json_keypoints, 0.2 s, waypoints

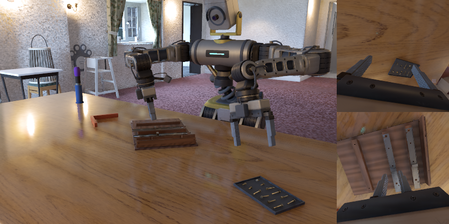R 493 -66 848, -13 12 -98, 67 74 0, 29. L 534 355 848, 14 26 -96, 23 93 29, 110. Base. Camera 1312 636 1151, -77 -59 -26, -61 79 0
{"right": {"points": [508.9, -80.8, 966.2, 476.9, -84.6, 848.1, 510.0, -48.3, 848.1]}, "left": {"points": [517.0, 323.4, 963.1, 548.7, 414.9, 867.1, 518.7, 294.5, 829.8]}, "base": [0.0, 0.0, 0.000]}

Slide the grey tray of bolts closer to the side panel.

{"right": {"points": [509.0, -80.7, 965.8, 477.0, -84.5, 847.6, 510.0, -48.2, 847.7]}, "left": {"points": [535.9, 331.0, 956.4, 551.0, 429.3, 863.1, 559.9, 305.9, 824.6]}}
